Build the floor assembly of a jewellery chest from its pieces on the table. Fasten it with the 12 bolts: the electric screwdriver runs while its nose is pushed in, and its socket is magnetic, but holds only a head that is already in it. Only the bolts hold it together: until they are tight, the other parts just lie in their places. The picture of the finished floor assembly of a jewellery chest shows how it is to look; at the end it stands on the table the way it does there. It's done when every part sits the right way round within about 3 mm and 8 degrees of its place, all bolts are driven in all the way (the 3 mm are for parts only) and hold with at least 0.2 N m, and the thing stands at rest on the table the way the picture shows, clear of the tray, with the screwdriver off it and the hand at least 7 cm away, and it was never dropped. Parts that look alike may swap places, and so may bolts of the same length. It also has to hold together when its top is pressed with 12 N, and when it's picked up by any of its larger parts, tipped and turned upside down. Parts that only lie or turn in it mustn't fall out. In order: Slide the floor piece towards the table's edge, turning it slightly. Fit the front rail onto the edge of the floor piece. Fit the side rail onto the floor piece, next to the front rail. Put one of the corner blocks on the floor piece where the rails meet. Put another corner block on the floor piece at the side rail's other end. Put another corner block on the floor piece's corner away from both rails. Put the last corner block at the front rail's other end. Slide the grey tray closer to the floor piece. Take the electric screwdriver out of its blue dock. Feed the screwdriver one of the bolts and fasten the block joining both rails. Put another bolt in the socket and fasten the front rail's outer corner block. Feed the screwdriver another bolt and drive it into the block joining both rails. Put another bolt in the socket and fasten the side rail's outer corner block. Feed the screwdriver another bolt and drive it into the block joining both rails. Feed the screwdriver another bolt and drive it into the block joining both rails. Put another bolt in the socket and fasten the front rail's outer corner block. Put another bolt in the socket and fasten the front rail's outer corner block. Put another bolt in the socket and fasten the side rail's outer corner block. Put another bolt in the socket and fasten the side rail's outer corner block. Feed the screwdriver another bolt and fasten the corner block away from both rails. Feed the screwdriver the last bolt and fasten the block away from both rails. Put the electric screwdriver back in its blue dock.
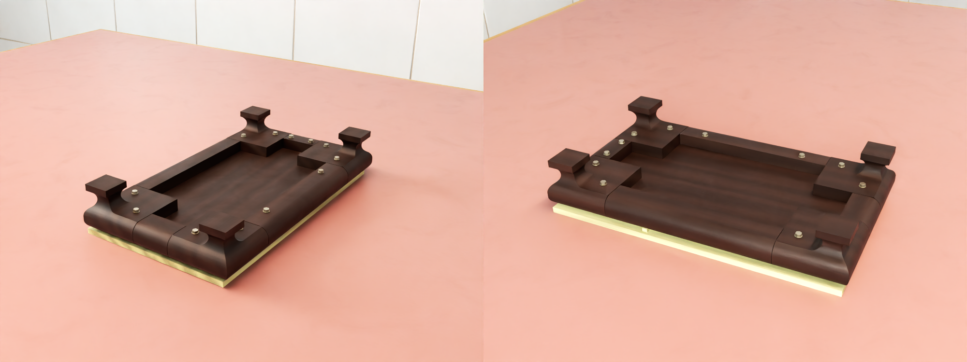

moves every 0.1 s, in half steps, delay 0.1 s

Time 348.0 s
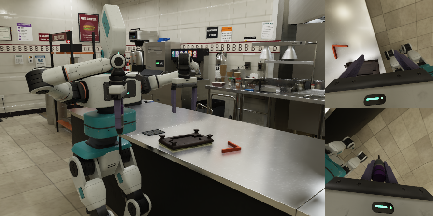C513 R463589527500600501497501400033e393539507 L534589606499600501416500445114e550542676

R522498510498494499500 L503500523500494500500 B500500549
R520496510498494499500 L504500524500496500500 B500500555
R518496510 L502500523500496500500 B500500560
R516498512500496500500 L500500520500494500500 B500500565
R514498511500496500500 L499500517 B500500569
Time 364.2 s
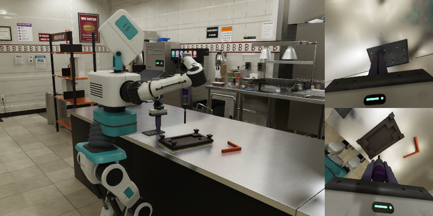C513 R538589653500600501598500478033e546541581 L495658740500600501414500449002e426574763

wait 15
R501500504502498501500 L500498500
R501506515508492503500 L503488499499498497500
R501512528518484504500 L509474493498496493500
R499518540525478507500 L516466484496494486500
R499522551529474508500 L524462474493490476500
R498524559533470509500 L533460465489484464500
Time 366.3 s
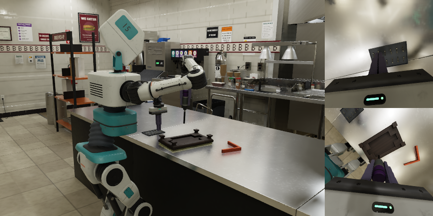C513 R538592659496599512599505489033e547545579 L497653738505600499415504447002e424573764

R497524563535468510500 L540462459487482457500
R500524561535468508500 L546466453488480456500
R500522561535468508500 L550466450487480453500
R498522559537468511500 L547462451487480453500
R495522557537470511500 L544460454486480455500
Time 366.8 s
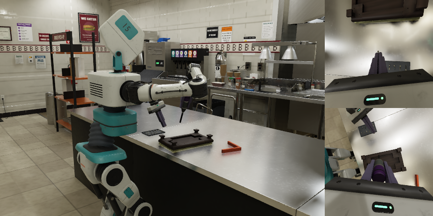C513 R538599676480590539597512522033e548556577 L509643727543590494432528432002e413575766

R495524557535470508500 L539462456487482457500
R494524553532472507500 L532466464490484463500
R490522545525478507500 L524476474491488471500
R490520535518486504500 L517484483494492481500
R492516523509492503500 L509492493
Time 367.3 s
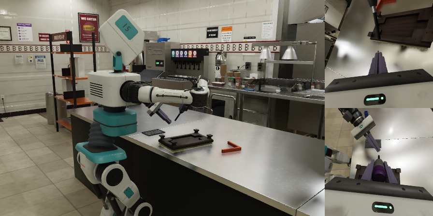C513 R536606691460573555586509550033e549568580 L518634716573568494457540419002e408585765

R495512513504496501500
hold
hold
hold
hold
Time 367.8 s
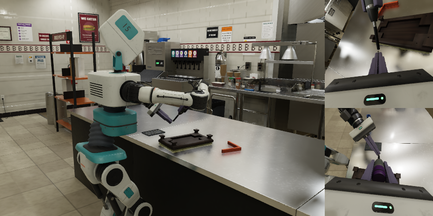C513 R535609694457570557584508554033e549570583 L519633715576565495460541418002e409587764

hold
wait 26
R497498501499504504500e500492500
R494494504491516514500
R491494507483528524500
R494498506476540532500 L500500500
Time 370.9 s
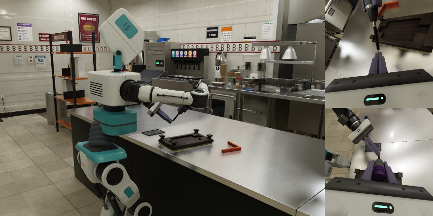C513 R534608695457570557587517546033e549569583 L519633715576565495460541418002e408586764

R497500503472546537500
R499498502472548539500
R500498500472548539500
R500500500470548538500
R498498499470546538500
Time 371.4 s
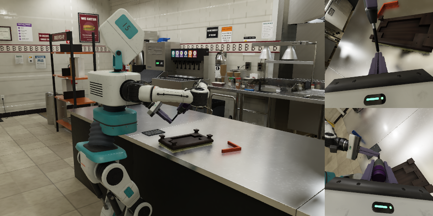C513 R533609695457570557584554498033e549567583 L519633715576565495460541418002e408586764

R498498499473544535500
R500498500476542532500e501484498
R500500500479536531500
R500500500484524520500
R499502502501498498500 L500498500
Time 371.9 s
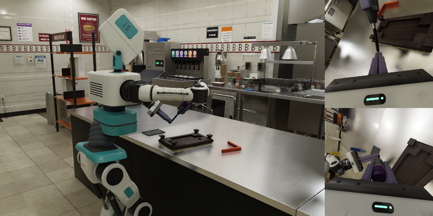C513 R533609695457570557555571456033e550564583 L519633715575565495460541418002e408586764

R497502501516474478500
R500502500523462470500
R500500500525458466500
R497500501526458467500
R497502501526458467500
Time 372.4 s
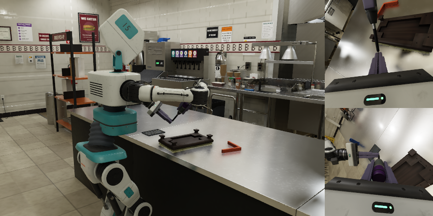C513 R533609696457570557579560485033e550565584 L519633715575566495460541418002e409586764

R498502499526458469500
R497500501525458466500 L501498498
R497500501525458466500
R497502501524458468500
R497502501524460468500
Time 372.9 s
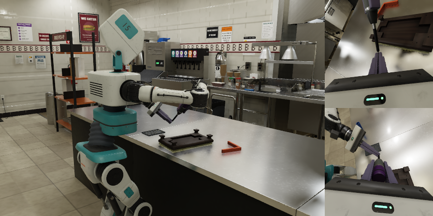C513 R533609696457570557590530531033e549568584 L519633715575566495460541418002e408586764

R497502501523462470500
R497502501523462472500
R499500502519468475500e501500503
R497500501509482486500 Le501498503
hold
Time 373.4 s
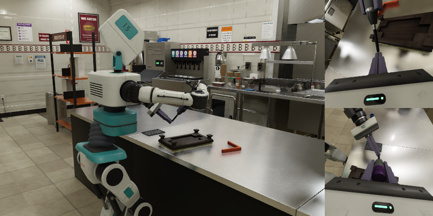C513 R533610696457570557579498562033e549571584 L519633715575566495460541418001e408586764

R498500499500500500500
hold
hold
hold
hold
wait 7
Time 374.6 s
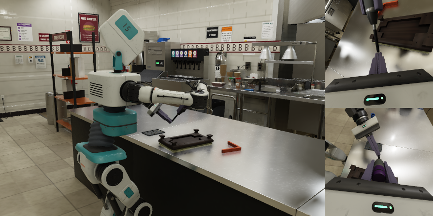C513 R533610696457570557578498562033e549570584 L519633715575566495459541418000e409586765

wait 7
L500500500501500498516
hold
hold
hold
R502496501
L497502501
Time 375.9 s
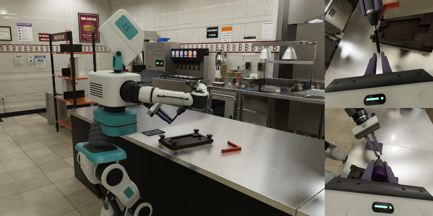C513 R533610696457570556578498562033e549570584 L519633715576565495460541418016e408586764

R501494498 L494500504
R502490494 L489498507
R508488490498502499500 L482498509501502504500
R518488485494508498500 L474506512502506513500
R527490478486514497500 L470516519505510521500
